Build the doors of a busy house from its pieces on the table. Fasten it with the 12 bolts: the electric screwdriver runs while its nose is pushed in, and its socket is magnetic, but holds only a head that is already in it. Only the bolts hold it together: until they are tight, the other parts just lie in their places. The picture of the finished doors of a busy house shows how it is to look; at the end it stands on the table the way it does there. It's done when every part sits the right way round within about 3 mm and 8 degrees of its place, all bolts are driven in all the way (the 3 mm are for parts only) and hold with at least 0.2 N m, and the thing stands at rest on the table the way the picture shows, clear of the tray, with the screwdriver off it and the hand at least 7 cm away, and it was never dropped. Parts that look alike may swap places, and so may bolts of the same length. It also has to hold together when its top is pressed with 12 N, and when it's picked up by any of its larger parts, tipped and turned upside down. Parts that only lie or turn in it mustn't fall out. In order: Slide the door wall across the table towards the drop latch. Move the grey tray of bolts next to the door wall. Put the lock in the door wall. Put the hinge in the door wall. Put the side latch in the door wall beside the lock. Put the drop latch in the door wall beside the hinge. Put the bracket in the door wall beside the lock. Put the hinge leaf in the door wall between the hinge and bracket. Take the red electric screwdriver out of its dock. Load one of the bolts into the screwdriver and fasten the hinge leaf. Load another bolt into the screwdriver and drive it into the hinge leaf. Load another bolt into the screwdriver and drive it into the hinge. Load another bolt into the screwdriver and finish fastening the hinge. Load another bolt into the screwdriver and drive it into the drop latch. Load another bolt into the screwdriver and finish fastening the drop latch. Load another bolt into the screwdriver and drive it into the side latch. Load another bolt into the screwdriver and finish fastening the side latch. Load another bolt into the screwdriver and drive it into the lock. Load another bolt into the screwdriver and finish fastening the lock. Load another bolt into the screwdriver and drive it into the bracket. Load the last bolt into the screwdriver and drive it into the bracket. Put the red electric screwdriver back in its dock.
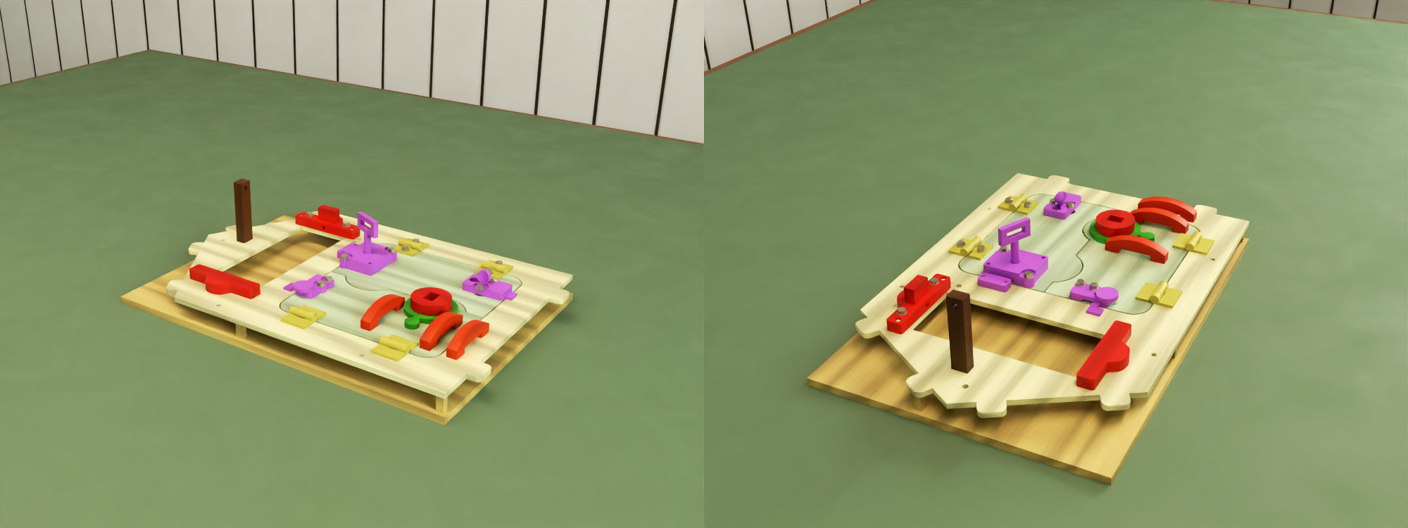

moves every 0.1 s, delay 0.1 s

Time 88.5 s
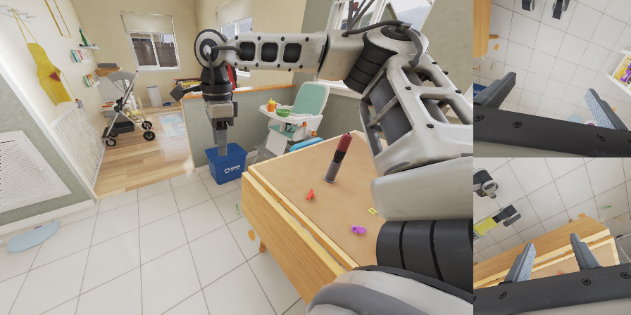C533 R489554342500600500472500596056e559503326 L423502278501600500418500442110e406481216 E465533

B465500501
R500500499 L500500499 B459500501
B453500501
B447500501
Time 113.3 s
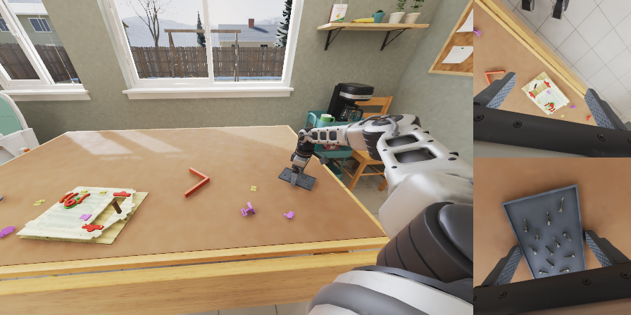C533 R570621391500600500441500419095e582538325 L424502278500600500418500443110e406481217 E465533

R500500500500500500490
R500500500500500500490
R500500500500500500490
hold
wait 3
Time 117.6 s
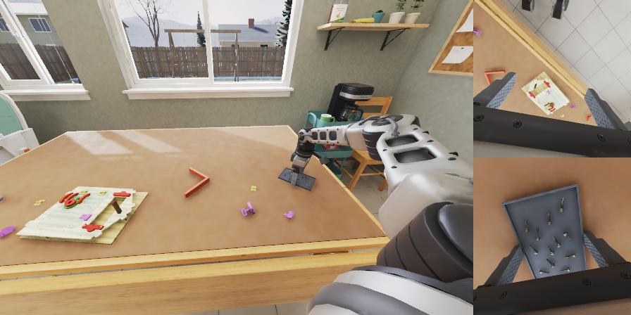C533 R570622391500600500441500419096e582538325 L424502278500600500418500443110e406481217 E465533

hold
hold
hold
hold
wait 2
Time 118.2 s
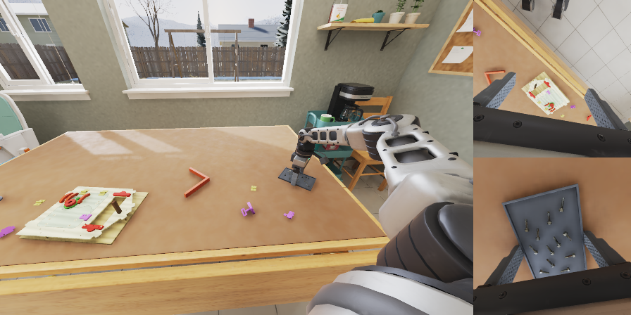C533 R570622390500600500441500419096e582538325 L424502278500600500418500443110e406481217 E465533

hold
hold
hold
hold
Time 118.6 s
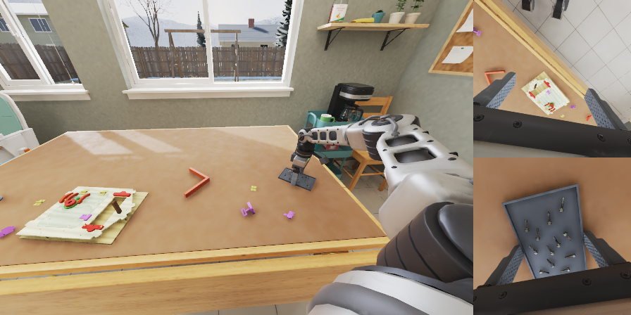C533 R570622390500600500441500419096e582538325 L424502278500600500418500443110e406481217 E465533

hold
hold
hold
hold
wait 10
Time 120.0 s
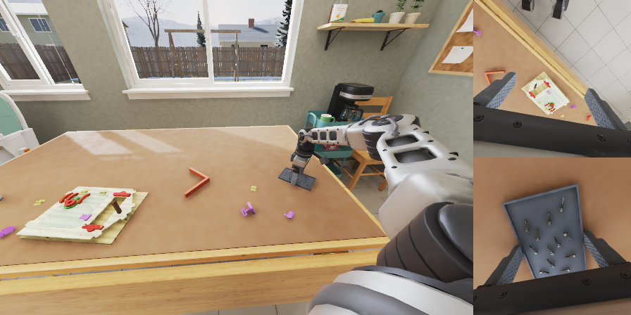C533 R570622390500600500441500419096e582538325 L424502278500600500418500443110e406481217 E465533

hold
hold
hold
hold
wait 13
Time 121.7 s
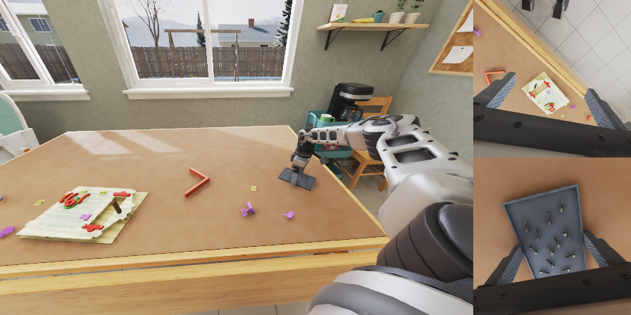C533 R570622390500600500441500419096e582538325 L424502278500600500418500443110e406481217 E465533

hold
hold
hold
hold
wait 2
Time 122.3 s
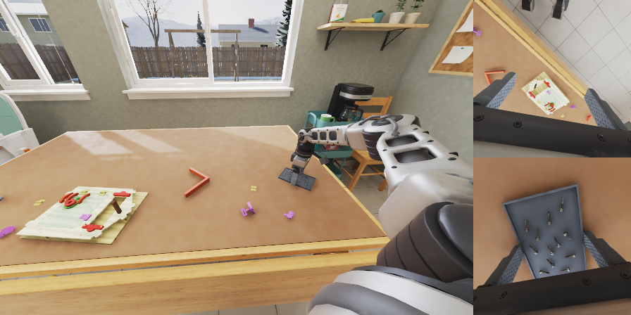C533 R570622390500600500441500419096e582538325 L424502278500600500418500443110e406481217 E465533

hold
hold
hold
hold
hold
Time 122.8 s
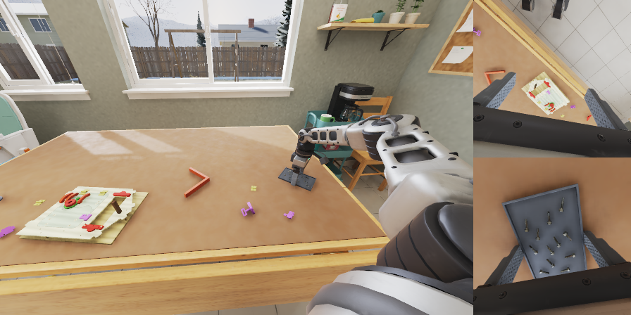C533 R570622390500600500441500419096e582538325 L424502278500600500418500443110e406481217 E465533

hold
hold
hold
hold
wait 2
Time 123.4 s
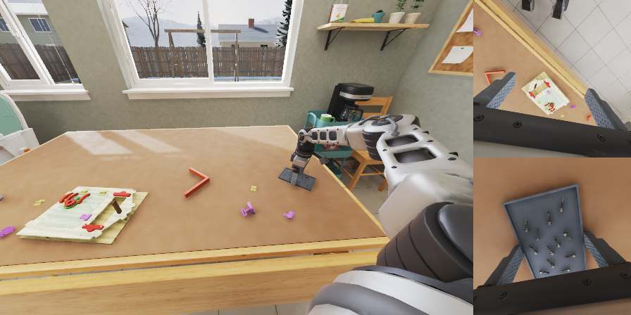C533 R570622390500600500441500419096e582538325 L424502278500600500418500443110e406481217 E465533

hold
hold
hold
hold
hold
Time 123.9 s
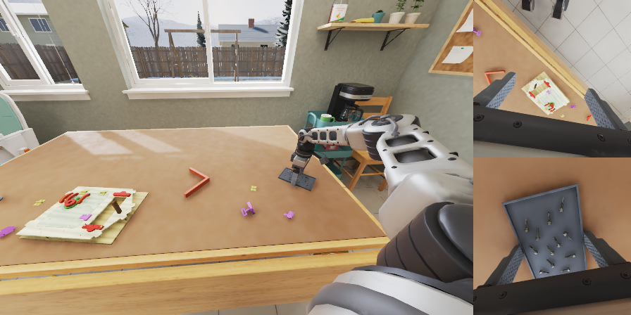C533 R570622390500600500441500419096e582538325 L424502278500600500418500443110e406481217 E465533

hold
hold
hold
hold
hold
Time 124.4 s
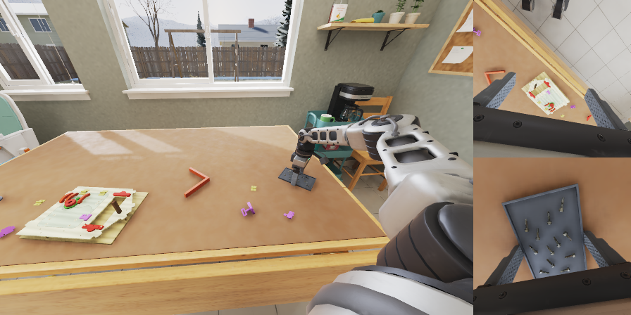C533 R570622390500600500441500419096e582538325 L424502278500600500418500443110e406481217 E465533

hold
hold
hold
hold
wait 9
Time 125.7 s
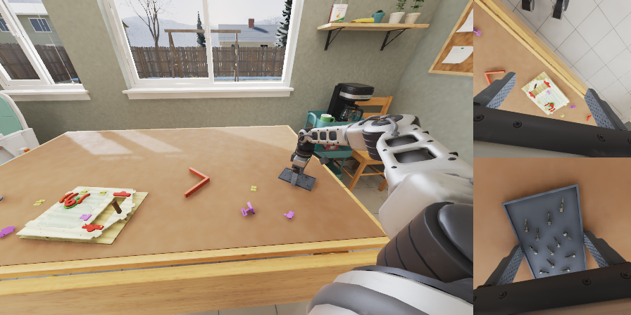C533 R570622390500600500441500419096e582538325 L424502278500600500418500443110e406481217 E465533

hold
hold
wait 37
R500498500
R500495500
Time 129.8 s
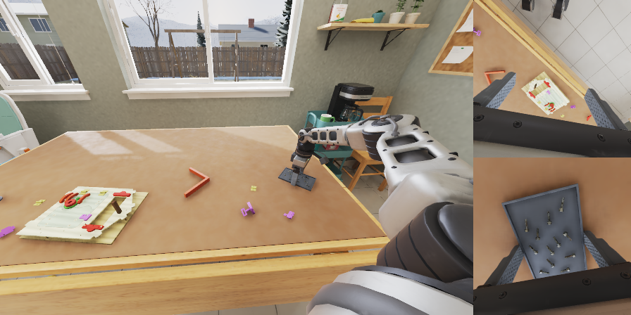C533 R570622390500600500441500419096e582538325 L424502278500600500418500443110e406481217 E465533

R500490501
R500483501
R498479500
R496475498500498500500
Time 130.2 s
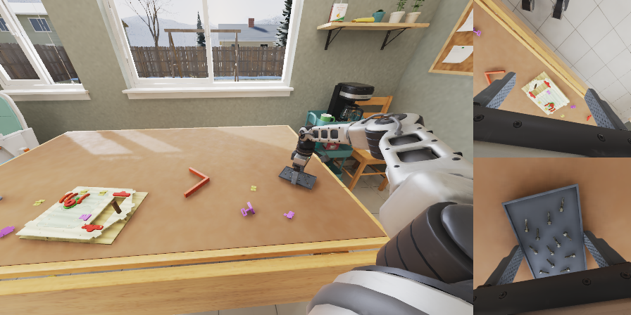C533 R570619390500600500441500419096e583537324 L424502278500600500418500443110e406481217 E465533

R491478497500494500500
R486484495500491500500
R483490493500489500500
R482493491500488500500
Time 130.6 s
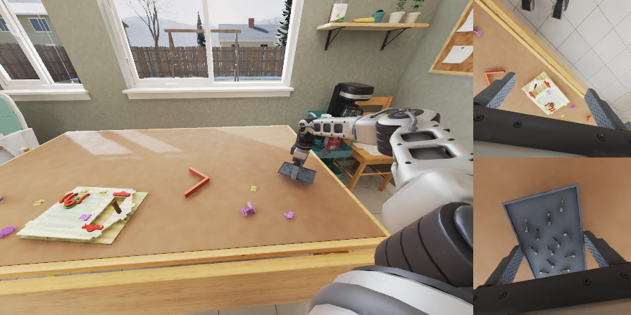C533 R567611389500600500448500415096e585534323 L424502278500600500418500443110e406481217 E465533

R482494490500487501500
R482493491500486501500
R482493491500486500500
R482494491500487500500
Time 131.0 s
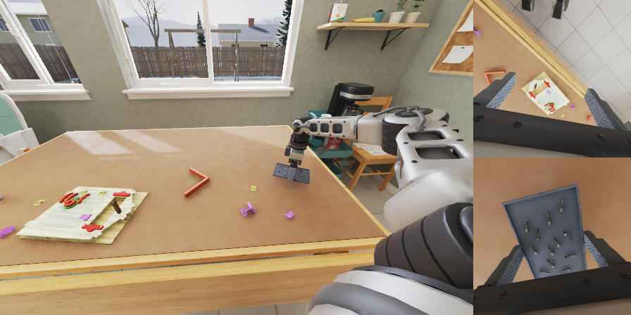C533 R559610385500600500465500406096e586533322 L424502278500600500418500443110e405481217 E465533

R482494491500487500500
R482494492500486500500
R482493492500486501500
R482493491500487500500
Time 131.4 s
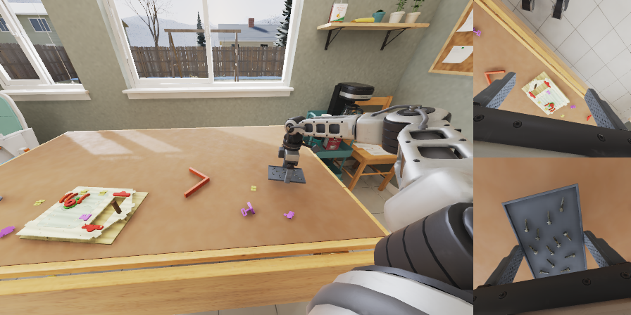C533 R551608382500600500486500401096e586533322 L424502278500600500418500443110e405481217 E465533

R483494491500487500500
R483494492500487500500
R484494492500487500500e497495502
R484493492500486500500
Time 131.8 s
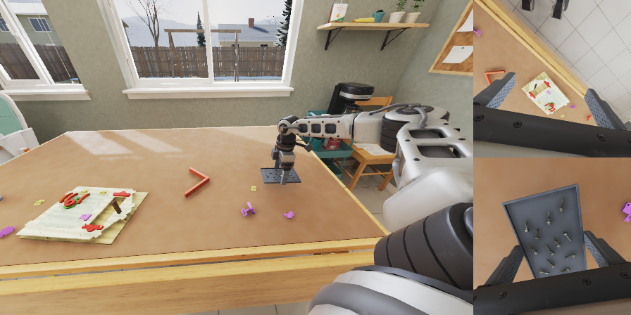C533 R544607378500600500506500400096e586532322 L424502278500600500418500443110e406481217 E465533

R483494491500486501500
R483495491500487500500
R483494492500487500500
R483494492500486500500
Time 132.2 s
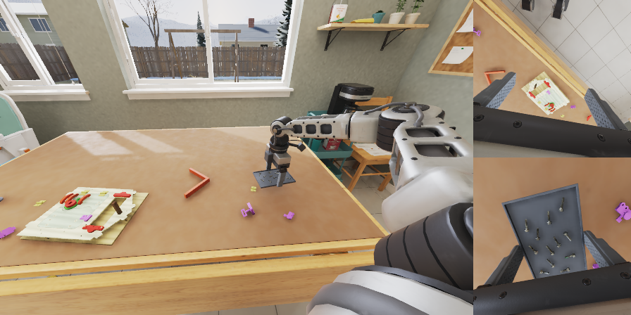C533 R537607374500600500527500404096e584532323 L424503278500600500418500443110e405482217 E465533

R483495492500486500500
R482495491500487500500
R482495491500487501500
R482495491500486501500
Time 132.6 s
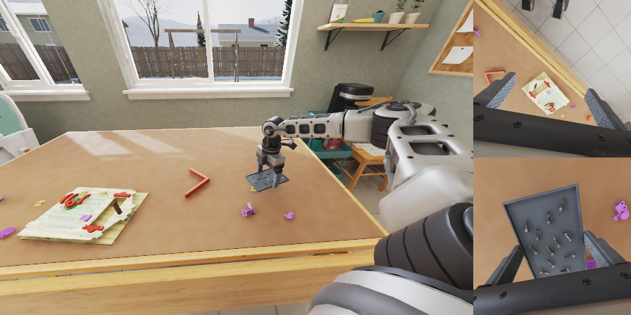C533 R528605371500600500548500412096e581531325 L424503278500600500418500443110e405481217 E465533

R482495491500486500500e491495504
R481495491501487500500
R481494491501487500500
R482495491500487500500
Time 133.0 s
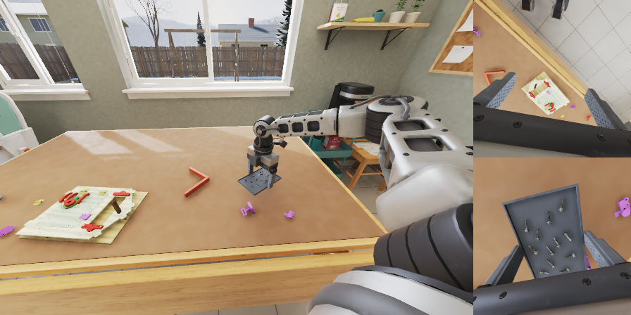C533 R521603367500600500564500423096e578528326 L424502278500600500418500443110e406481217 E465533

R482497491500486500500
R481497491500486500500
R481496491500487500500
R482497490500487500500
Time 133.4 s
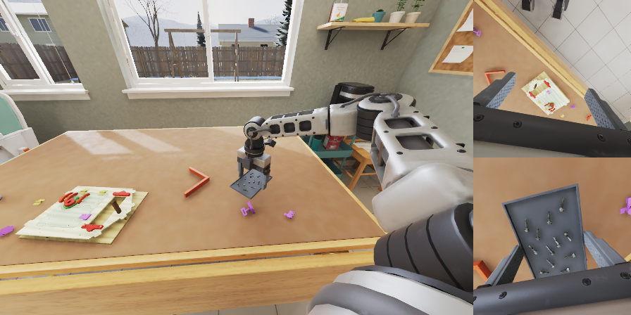C533 R513603363500600500578500438096e573528329 L424502278500600500418500443110e406481217 E465533

R482498490500486500500
R482498491500486500500
R481497491500487501500
R481497491500487501500e486496504
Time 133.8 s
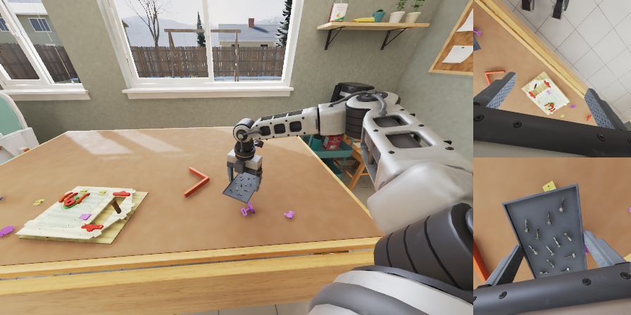C533 R504603359500600500591500458096e567527331 L424502278500600500418500443110e406481217 E465533

R482497491500487500500
R482497492500487500500
R482498492500487500500
R482498492500486500500
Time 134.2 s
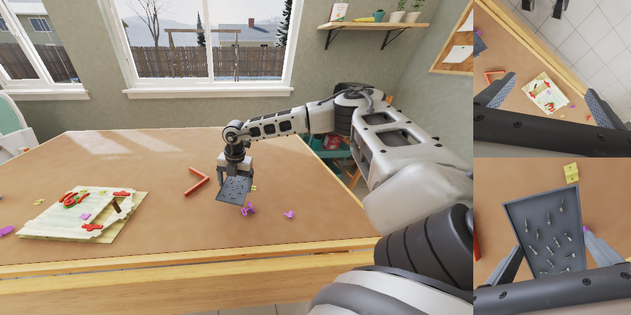C533 R497603355500600500597500474096e562526332 L424502278500600500418500443110e406481217 E465533

R482498491500486500500
R482498490500487500500
R482498491501487500500
R482498492500487501500
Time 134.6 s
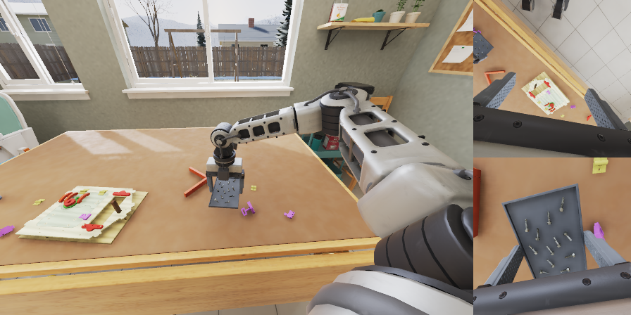C533 R489604352500600499600500495096e555527334 L424502278500600500418500443110e406481217 E465533

R482499491500487501500
R483499491500486500500
R483499492500486500500
R483498492500487500500
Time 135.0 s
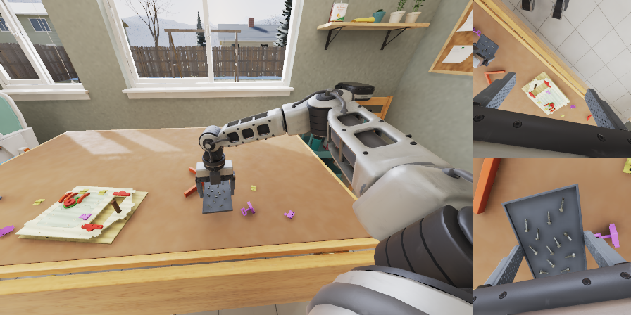C533 R481605348500600500599500516096e549527335 L424502278500600500418500443110e406481217 E465533

R483499491500487500500
R484499491500487500500
R484500492500487501500e484499500
R483500492501486501500
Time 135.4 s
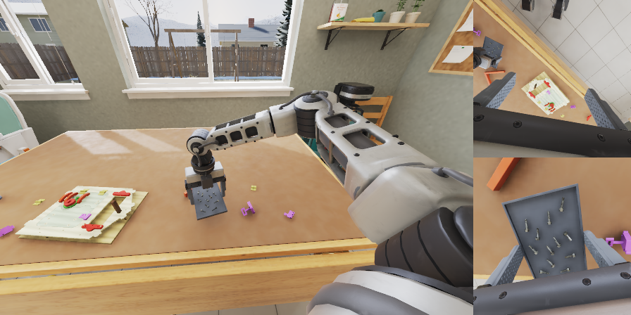C533 R473606344500600499592500538096e540528335 L424502278500600500418500443110e406481217 E465533

R483499491501486500500
R483499492500487500500
R483499492500487500500
R482500491500486500500
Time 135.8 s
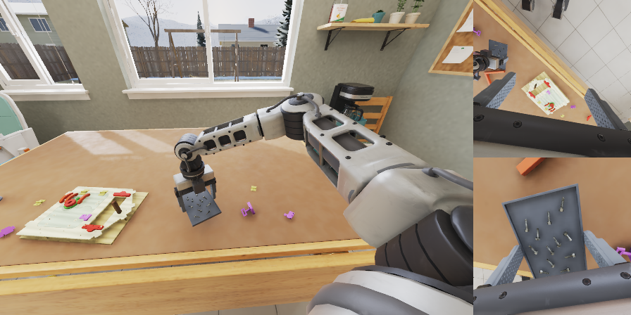C533 R466608341500600500584500554096e535529335 L424503278500600500418500443110e406481217 E465533

R481500491500486500500
R482500492500487501500
R483500492500487501500
R483500491500487500500
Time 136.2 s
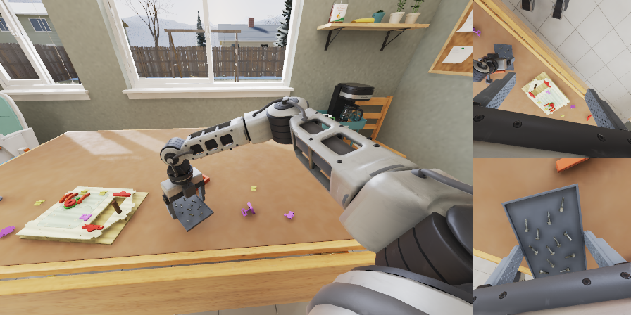C533 R459609337500600499571501571096e528531333 L424502278500600500418500443110e406481217 E465533

R482501490500487500500
R482503491500487500500
R483505492500487500500
R484507493500489500500
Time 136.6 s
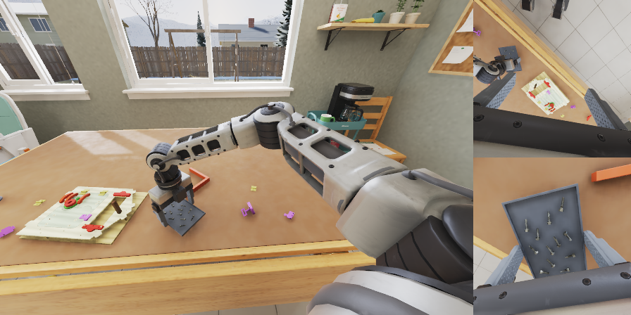C533 R450612333500600499553501585096e518535331 L424502278500600500418500443110e406481217 E465533

R488509494500492501500
R494511496500496501500
R498511498501498500500
R500510499
